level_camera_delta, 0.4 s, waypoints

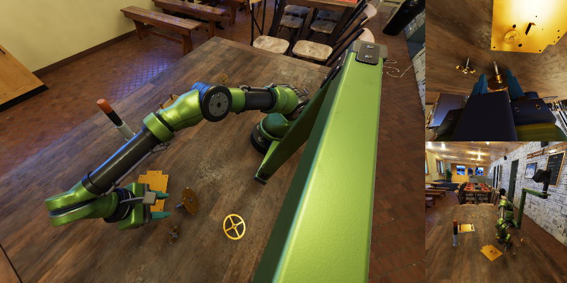R -147 462 74, 44 89 13, -27 0 96, 43. Camera 534, 0 83 55, 100 0 0

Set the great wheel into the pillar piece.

R525551507500499499479
